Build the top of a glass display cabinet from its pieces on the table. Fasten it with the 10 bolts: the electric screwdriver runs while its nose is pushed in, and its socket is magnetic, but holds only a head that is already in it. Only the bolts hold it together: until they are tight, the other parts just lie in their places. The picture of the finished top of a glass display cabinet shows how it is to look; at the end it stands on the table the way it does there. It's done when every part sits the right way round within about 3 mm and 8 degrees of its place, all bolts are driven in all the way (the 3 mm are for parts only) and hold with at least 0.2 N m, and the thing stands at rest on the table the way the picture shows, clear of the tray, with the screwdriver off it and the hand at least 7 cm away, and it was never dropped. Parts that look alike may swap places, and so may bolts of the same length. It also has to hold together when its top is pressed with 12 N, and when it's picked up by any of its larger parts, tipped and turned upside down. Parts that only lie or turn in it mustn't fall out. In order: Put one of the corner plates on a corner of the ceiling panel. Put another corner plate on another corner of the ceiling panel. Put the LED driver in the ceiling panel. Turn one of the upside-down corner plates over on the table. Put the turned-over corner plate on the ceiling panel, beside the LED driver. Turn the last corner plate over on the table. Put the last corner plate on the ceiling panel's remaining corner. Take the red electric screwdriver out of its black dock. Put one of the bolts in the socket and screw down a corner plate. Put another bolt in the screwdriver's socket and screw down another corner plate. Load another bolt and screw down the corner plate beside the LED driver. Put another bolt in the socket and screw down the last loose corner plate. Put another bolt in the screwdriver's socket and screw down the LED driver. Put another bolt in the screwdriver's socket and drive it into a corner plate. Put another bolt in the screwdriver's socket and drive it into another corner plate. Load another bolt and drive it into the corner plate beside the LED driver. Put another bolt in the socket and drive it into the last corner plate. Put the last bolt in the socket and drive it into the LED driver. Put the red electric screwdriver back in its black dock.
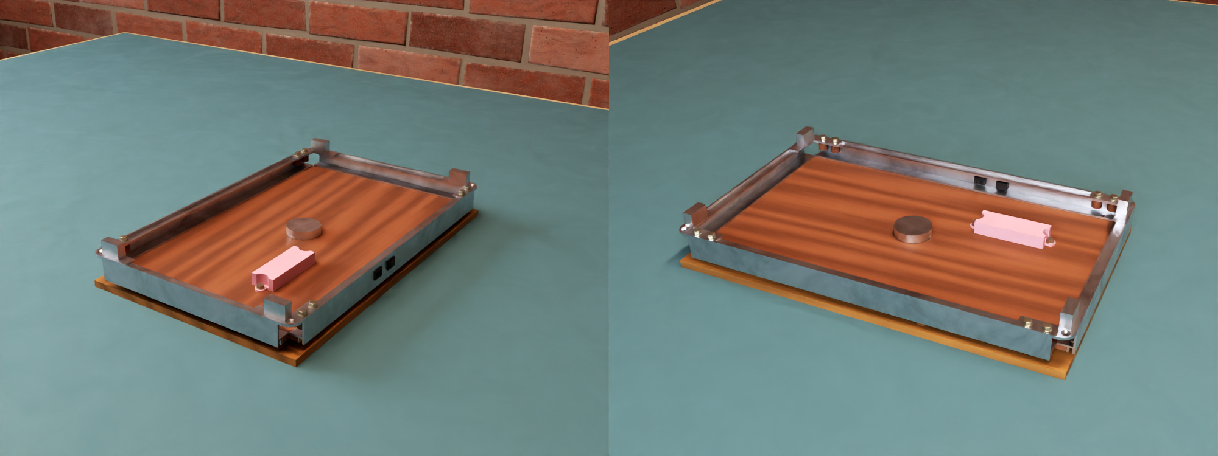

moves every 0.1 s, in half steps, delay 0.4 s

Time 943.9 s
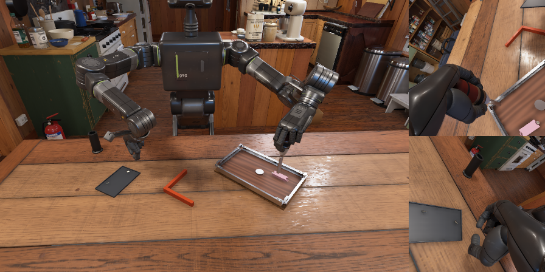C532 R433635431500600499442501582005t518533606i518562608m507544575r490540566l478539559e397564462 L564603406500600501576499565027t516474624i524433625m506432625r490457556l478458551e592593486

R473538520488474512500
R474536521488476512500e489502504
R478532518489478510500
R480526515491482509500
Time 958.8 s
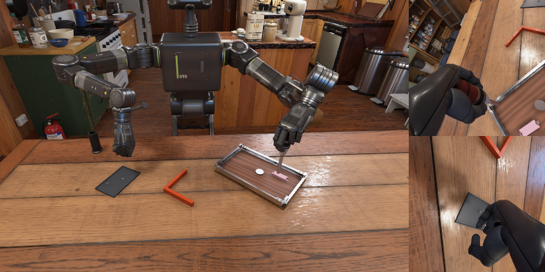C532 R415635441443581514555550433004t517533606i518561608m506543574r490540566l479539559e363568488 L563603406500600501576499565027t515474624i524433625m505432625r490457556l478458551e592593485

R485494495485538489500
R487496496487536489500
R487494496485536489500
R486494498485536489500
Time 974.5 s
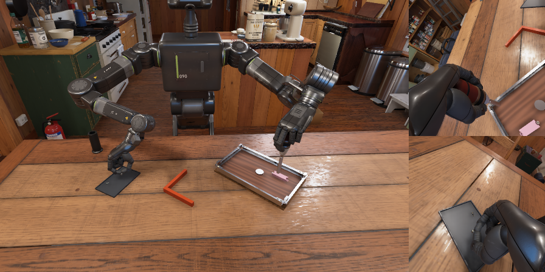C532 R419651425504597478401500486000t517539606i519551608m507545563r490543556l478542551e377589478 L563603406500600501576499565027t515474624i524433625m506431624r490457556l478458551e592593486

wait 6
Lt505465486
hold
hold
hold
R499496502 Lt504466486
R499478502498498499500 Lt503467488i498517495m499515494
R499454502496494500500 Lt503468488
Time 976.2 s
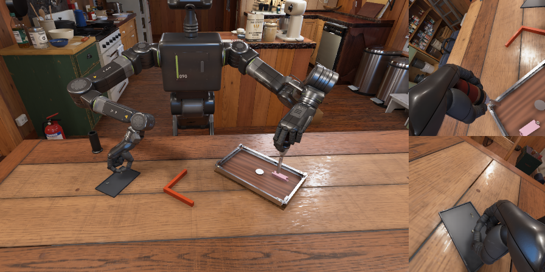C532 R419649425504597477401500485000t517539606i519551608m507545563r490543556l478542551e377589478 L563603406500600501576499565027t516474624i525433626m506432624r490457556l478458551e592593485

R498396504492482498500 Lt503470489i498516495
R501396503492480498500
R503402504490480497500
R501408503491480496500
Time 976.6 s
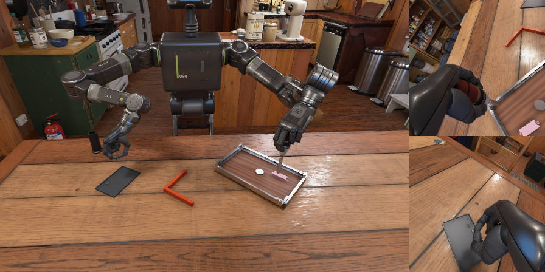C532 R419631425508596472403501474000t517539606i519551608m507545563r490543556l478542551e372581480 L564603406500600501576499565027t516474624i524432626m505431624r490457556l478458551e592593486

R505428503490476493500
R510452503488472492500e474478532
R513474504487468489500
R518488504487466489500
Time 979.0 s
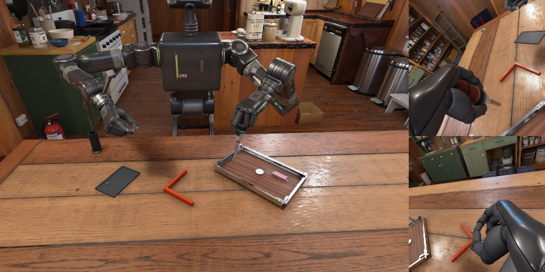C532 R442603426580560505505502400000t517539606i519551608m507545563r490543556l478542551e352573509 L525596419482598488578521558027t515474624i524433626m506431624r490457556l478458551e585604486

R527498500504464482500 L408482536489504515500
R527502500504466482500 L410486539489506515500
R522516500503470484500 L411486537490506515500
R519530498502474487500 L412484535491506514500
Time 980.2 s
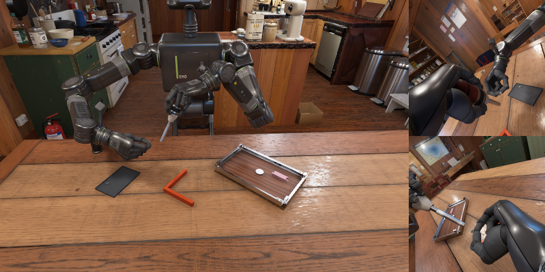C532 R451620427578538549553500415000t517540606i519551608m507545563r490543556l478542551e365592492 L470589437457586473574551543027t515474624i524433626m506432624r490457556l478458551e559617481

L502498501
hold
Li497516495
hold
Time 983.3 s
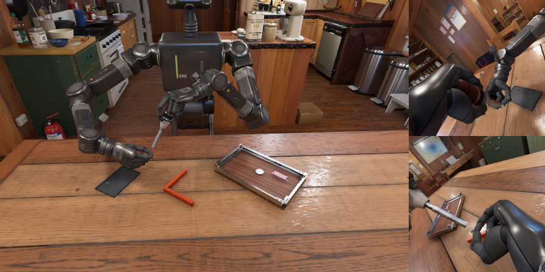C532 R451628426578539549553501415000t517540606i519551608m507545563r490543556l478542551e367597492 L466596435456586473574552543027t515474624i524433626m505431625r490457556l478458551e557620483

L503496504
hold
hold
hold
hold
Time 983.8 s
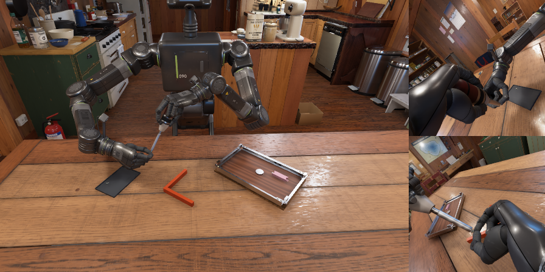C532 R451628426578539549553501415000t517540606i519551608m507545563r490543556l478542551e367597492 L465599435456586473574552543027t515474624i524433626m505431625r490457556l478458551e557621484

hold
hold
hold
hold
hold
Lt502470489
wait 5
Lt503470489
hold
hold
L501498503
L500500500
L500502500
L500500500
L499500502
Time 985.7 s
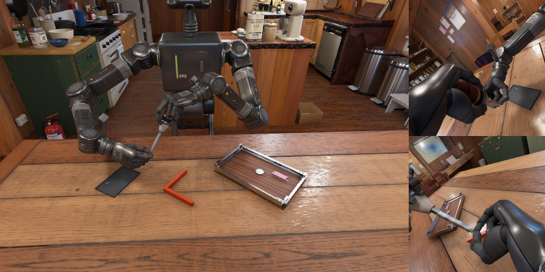C532 R451628426578539549553501415000t517540606i519551608m507545563r490543556l478542551e367597492 L465599435456586473574552543027t515474624i524433626m505431625r490457556l478458551e557621484

L498500504
L498498504
L499496502
L501496498
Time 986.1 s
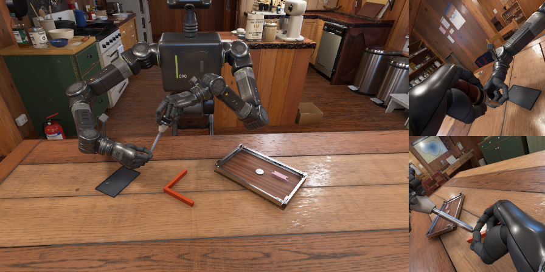C532 R451628426578539549553501415000t517540606i519551608m507545563r490543556l478542551e367597492 L465599435456586474574552543027t515474624i524433626m505431625r490457556l478458551e557621484

L504498497
Ri504484488 L506500501
hold
L505500504
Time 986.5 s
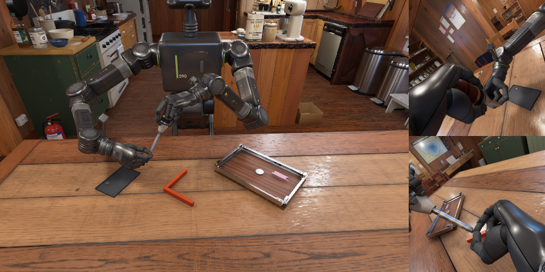C532 R451628426578539549553501415000t517540606i519551608m507545563r490543556l478542551e367597492 L464599435456586473574551543027t515474624i524433626m505432625r490457556l478458551e557621484

L504500506
L502500505
L498498504
Li497517494
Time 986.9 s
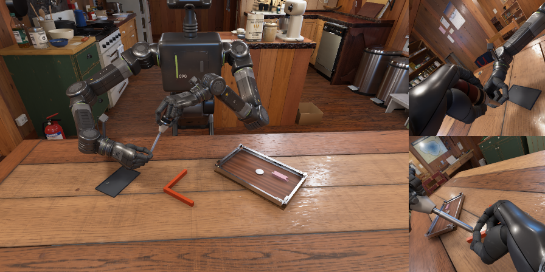C532 R451628426578539549553501415000t517540606i519551608m507545563r490543556l478542551e367597492 L465599435456586474574552543027t515474624i524433626m505432625r490457556l478458551e557621484

L500496500
L503496499495508497500m501513495
L502496501487522494500
L502498501481532489500
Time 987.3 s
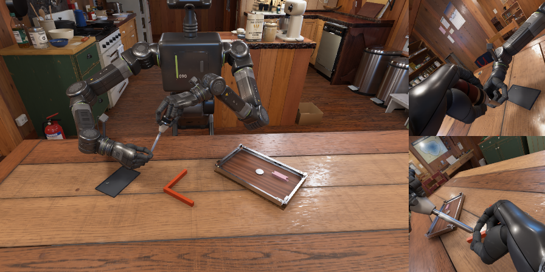C532 R451628426578539549553501415000t517540606i519551608m507545563r490543556l478542551e367597492 L464599435456586474574552543027t515474624i524433625m505432625r490457556l478458551e557622485

L502498501479536488500
L502498501481536489500i498516495
L502498501481536489500
L502498501481536489500
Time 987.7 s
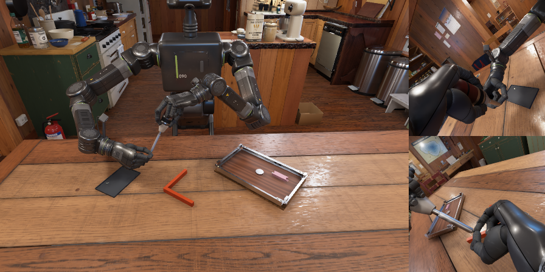C532 R451628426578539549553501415000t517540606i519551608m507545563r490543556l478542551e367597492 L464599435456586473579551533027t515474624i524433625m507432625r490457556l478458551e558620484

L501498503479536488500
L501498503479536488500
L501498503479536488500
L502498501481538489500
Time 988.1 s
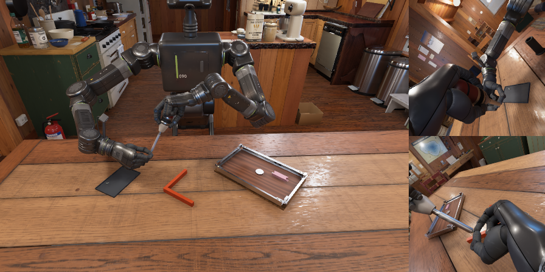C532 R451628426578539549553501415000t517540606i519551608m507545563r490543556l478542551e367597492 L465599435456586473588547506027t515474624i525433625m507432625r490457556l478458551e561614480

L502496501481538489500
L501496503481536489500
L501496503479536488500
L501498503479536488500
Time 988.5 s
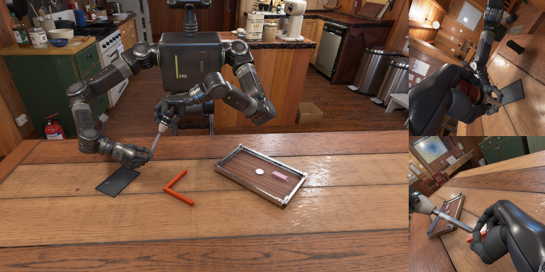C532 R451628426578538549553501415000t517540606i519551608m507545563r490543556l478542551e367597492 L465600435457586472589537475027t515474624i525433625m507431625r490457556l478458551e561608475

L501498503481536489500
L501498503481536489500t503470489
L502496501482536487500
L501496503485528490500m499513495
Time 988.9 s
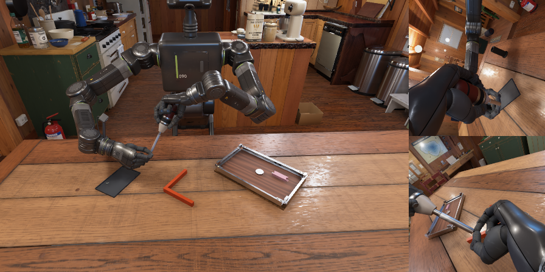C532 R451628426578539549553501415000t517539606i519551608m507545563r490543556l478542551e367597492 L465600435457585471584526452027t516474624i525433625m507431625r490457556l478458551e558605473

hold
hold
L504496502
hold
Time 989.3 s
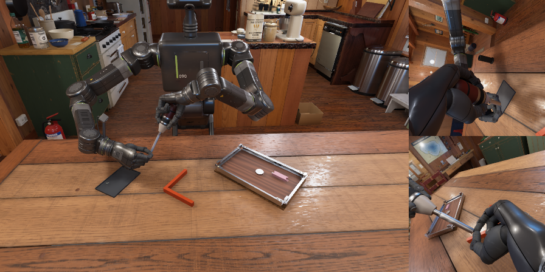C532 R451628426578539549553501415000t518539606i519551608m507545563r490543556l478542551e367597492 L465600435457585471571512430027t516474624i525433625m507431625r490457556l478458551e554599469

hold
Ri504485487
hold
hold
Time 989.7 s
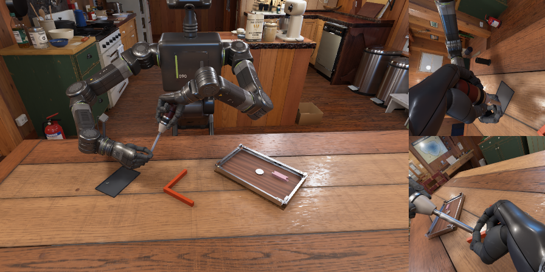C532 R451628426578539549553501415000t518539606i519551608m507545563r490543556l478542551e367597492 L465600435456585471568510428027t516474624i525433625m506432625r490457556l478458551e553598468

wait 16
Rt502512493i503488491
R499498502t501508495i502491493
R499500502t501506497i502493495
Rt501504498i501494496
R500500500t501503498i501496496
R500500500t500502499i501496497m500500501r500500501l500500501
R500502500i501497497m500499502r500499502l501499502
R497504501t499501499i500498498m500499503r500499503
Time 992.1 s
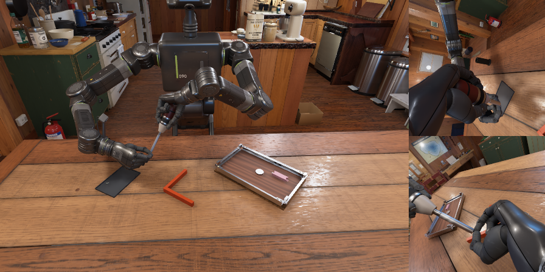C532 R451628426578539549553501415000t518539606i519551608m507545563r490543556l478542551e367597492 L465600435456585471568510428027t516474624i525433625m506432625r490457556l478458551e553598468

R496508500m500499504r500499503l501499502
R494512499t500502499i500499500l500499502
R495514497m500500503r500499502l500499502
R494510495m500500503r500499502l500499502
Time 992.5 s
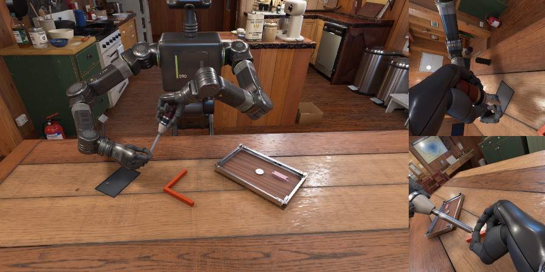C532 R451629426578539549553501415000t518539607i520550607m507545564r490542557l478541552e368597492 L465600435456585471568510428027t516474624i525433625m506432625r490457556l478458551e553598468

R497506496t500501500r500500502l501500502
Ri500499500m500500502r500500502
R501498503
Rl500500501
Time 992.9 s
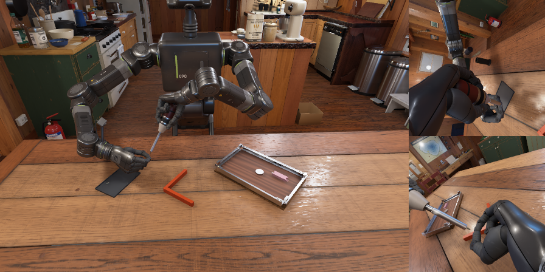C532 R449631425578539549553501415000t518540606i519550607m507544568r490541560l478540554e368599492 L465600435456585471568510428027t516474624i525433625m506432625r490457556l478458551e553598468

Rm500500501 Li496517494
hold
hold
Rr500500501
Li498517495
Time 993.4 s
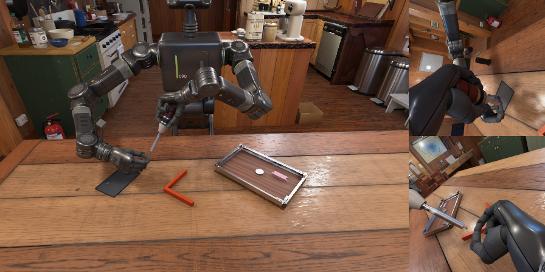C532 R449632425578539549553501415000t518539606i519550607m507544570r490541562l479540557e369599492 L465600435456585471568510428027t516474624i524433625m506432625r490457556l478458551e553598468

hold
hold
hold
hold
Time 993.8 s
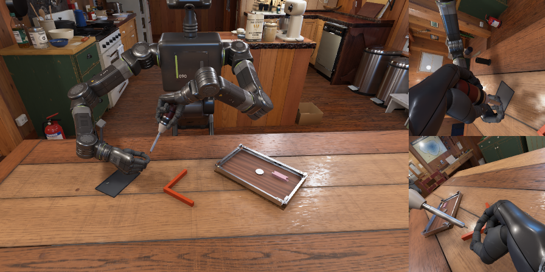C532 R449632425578539549553501415000t518539606i519550607m507544570r490541563l479540557e369599492 L465600435456585471568510428027t516474624i523433625m506432625r490457556l478458551e553598468

hold
hold
hold
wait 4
Lt502470489
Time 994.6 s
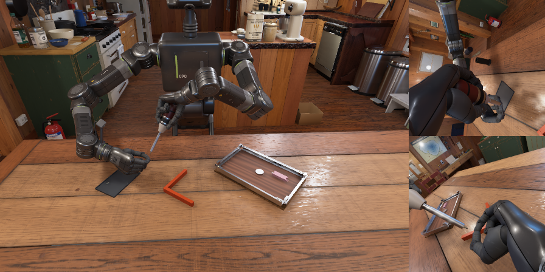C532 R449632425578539549553501415000t518539606i519550607m507544570r490541563l479540557e369599492 L465600435456585471568510428027t516474624i524433626m506432625r490457556l478458551e553598468

hold
hold
hold
hold
hold
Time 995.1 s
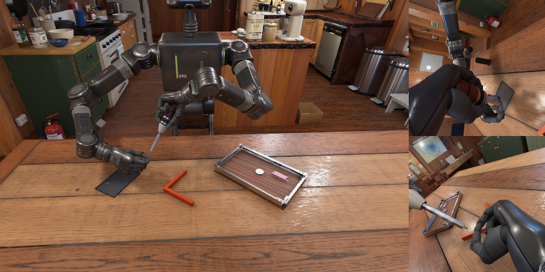C532 R449632425578539549553501415000t518539606i519550607m507544570r490541563l479540557e369599492 L465600435456585471568510428027t516474624i524433626m506432625r490457556l478458551e553598468

Li497517494
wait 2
R504498502 L504496502
R513498506495498506500t500499500i500502500m500500501l500500501 L519500502504496495500
R526500510489496513500t500496500i499507500m499500502r500500502 L537502502509490491500
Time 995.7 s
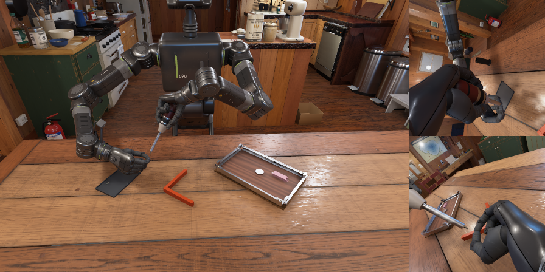C532 R449632425578539549553501415000t518539606i519550607m507544570r490541563l479540557e369599492 L465600435456585471568510428027t516474624i524433626m506432625r490457556l478458551e553598468

R542500514484494524500t500493501i499510500l500499502 L560504500513484486500
R554502517480492528500t500494500i499509500m500500502l500500502 L574504498517480484500
R559502520478492532500m500500502r500499501 L583506498518478480500
R560504522478490532500m500500502l501500501 L585508499520478481500
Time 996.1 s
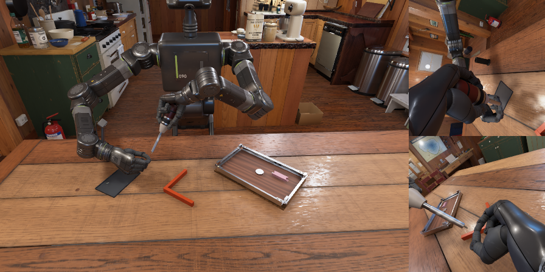C532 R450632425577541549553500416000t518539606i519551607m507544571r490541563l478540557e369599491 L466600435459586472570510429027t515474624i524433625m506432625r490457556l478458551e554598468

R559502524476490531500e510464469 L585510499520478481500
R559502524476492531500 L588512498519478478500
R560502522476492531500 L588512496519476478500
R560504522476492531500 L587514495519476478500e547484514
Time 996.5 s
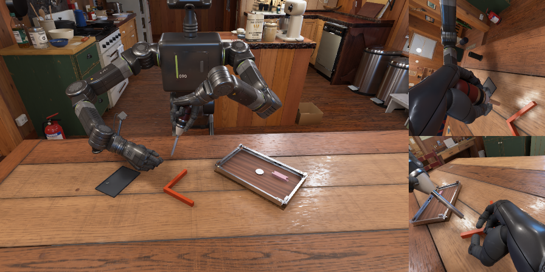C532 R461634429562564545559500419004t518533606i518561607m506543574r490540566l478540559e369594487 L483603434474594478581509442027t515474624i524433625m506432625r490457556l478458551e565596471

R563504521475492530500 L585514494520478481500t503470489
R561506520473492529500 L580512496518480482500
R562506519473490529500 L563512497514482485500
R559506520473490529500e555480455 L549514499511486487500
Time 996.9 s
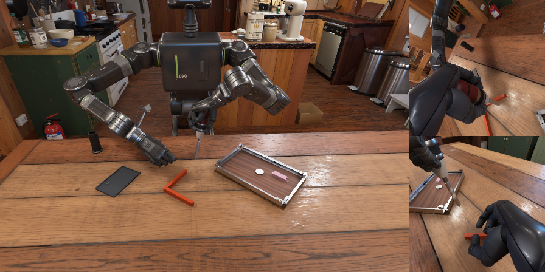C532 R471636432547579538563500422005t518533606i518561607m506543574r490540566l479539560e372588482 L499606434489599487589504455027t515474624i524433625m506432625r490457556l478458551e572595473

R559504521474492527500 L530522501506492492500
R557504521474492525500 L514528502
R550508520478494523500 L501522503
R541508515482494520500 L499506502500500500500
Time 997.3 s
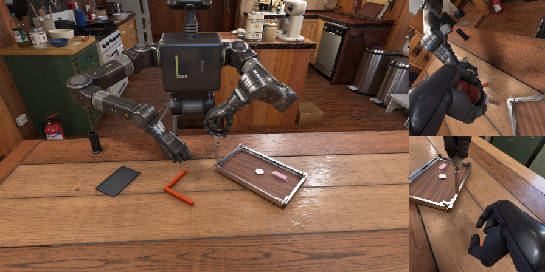C532 R482638435528593525568499427005t518533606i518561607m506543574r490540566l479539560e379583474 L514609433501600498595498468027t515474624i524433625m506432625r490457556l478458551e579593476

R526516510487496514500
R513524506
R501520503498500504500
hold
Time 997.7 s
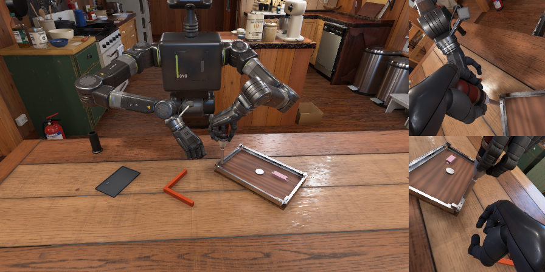C532 R493640439509599509572500430005t518533606i518561607m506543574r490540566l479539560e393582465 L517614433504600500595497470027t515474624i524433625m506432625r490457556l478458551e581594478

R499500502
Re501494498
hold
hold
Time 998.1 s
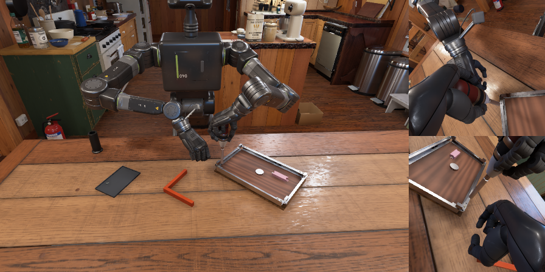C532 R494644439506600506572500431005t518533606i518561607m506543574r490540566l479539560e396584464 L517614433503600500595497470027t515474624i524433625m506432625r490457556l478458551e581594478

hold
hold
hold
hold
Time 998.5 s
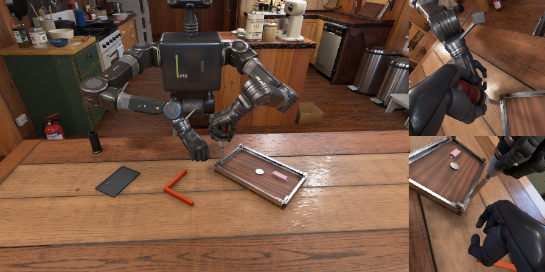C532 R495644439506600506572500431005t518533606i518561607m506543574r490540566l479539560e397583464 L517614433503600500595497470027t515474624i524433625m506432625r490457556l478458551e581594478

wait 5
Lt504470489
hold
hold
hold
hold
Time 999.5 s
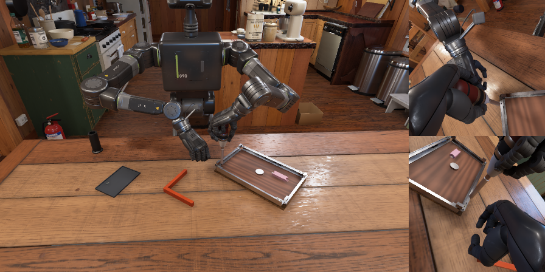C532 R495644439506600506572500431005t518533606i518561607m506543574r490540566l479539560e397583464 L517614433503600500595497470027t515474624i524433625m506432625r490457556l478458551e581594478

Lt503470489
hold
hold
hold
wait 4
